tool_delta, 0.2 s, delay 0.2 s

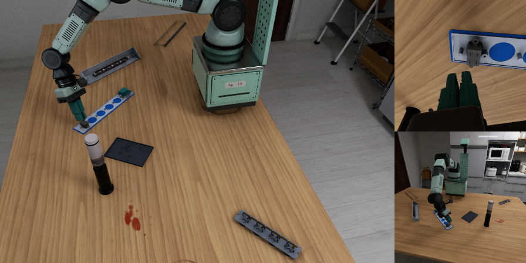R -417 797 893, 23 92 -31, 36 22 91, 6. Camera 859, 1 70 72, 100 -2 0

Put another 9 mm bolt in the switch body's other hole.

R529516493492497532494
